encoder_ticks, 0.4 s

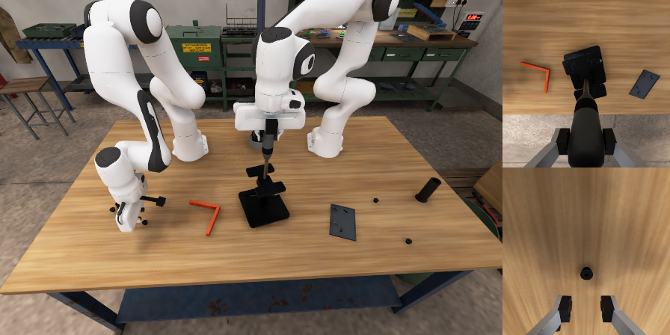R joints -30 16 12 148 -11 17 83, 483 -477 65, 0 0 -100, 100 1 0, 32. L joints 23 -6 22 121 2 65 44, 425 -14 359, 0 1 -100, 0 100 1, 36. Camera 991 -105 770, -72 5 -69, 6 100 1
1706,2228,2189,3731,1918,2243,2990,32,2311,1983,2298,3421,2073,2786,2550,36

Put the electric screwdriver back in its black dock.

1707,2228,2188,3731,1917,2243,2991,32,2305,1951,2287,3416,2085,2820,2530,26
